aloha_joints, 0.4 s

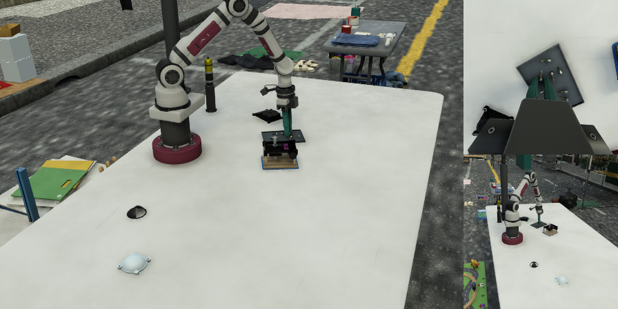R joints -42 44 106 -16 31 47, 314 267 776, 8 0 -100, -10 -100 0, 12. Camera 815 -1242 1535, -39 79 -47, 91 42 -4
[-0.741, 0.770, 1.844, -0.272, 0.544, 0.816, 0.15]

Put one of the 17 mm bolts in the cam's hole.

[-0.742, 0.765, 1.844, -0.272, 0.550, 0.815, 0.00]
